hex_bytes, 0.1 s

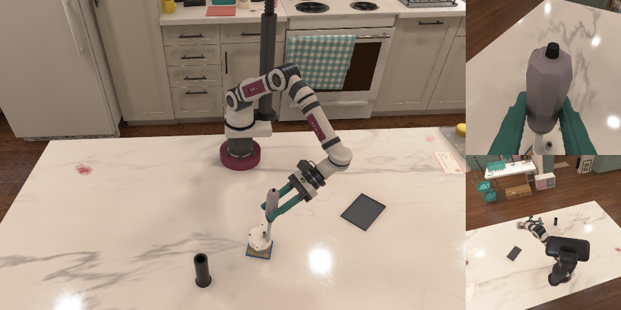R 86 757 657, -80 51 -32, -38 0 93, 32. Camera 964, -1 64 77, 100 2 0

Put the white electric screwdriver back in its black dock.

8037F9804800800800FE7
